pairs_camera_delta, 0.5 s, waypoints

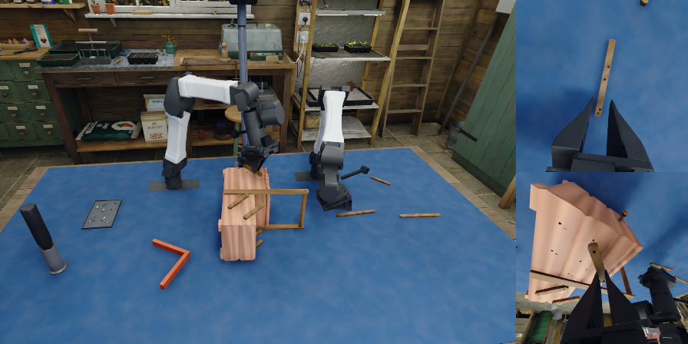R -9 -10 1028, 21 92 32, 70 -37 60, 11. L 318 119 1100, 31 75 58, 21 55 -81, 27. Camera 744, 2 -83 -55

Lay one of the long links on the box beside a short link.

R: position x=-3 y=+9 z=+6 rotation rx=+0.2 ry=-0.3 rz=+0.5 grip=-3 | L: position x=+1 y=+9 z=+9 rotation rx=+0.8 ry=+0.1 rz=+0.0 grip=-1
